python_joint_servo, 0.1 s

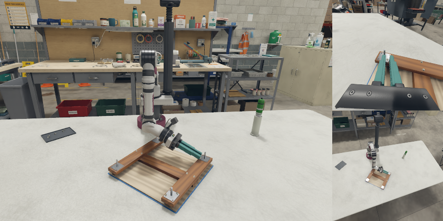R joints 5 58 121 91 80 -21, 419 166 813, 47 80 -37, 86 -50 -1, 10. Camera 1093 -66 1278, -92 13 -36, 13 99 2
arm.servo_j([0.094, 1.017, 2.103, 1.590, 1.401, -0.365])
arm.gripper.move(0.010)

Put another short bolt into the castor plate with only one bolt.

arm.servo_j([0.121, 0.996, 2.117, 1.562, 1.399, -0.361])
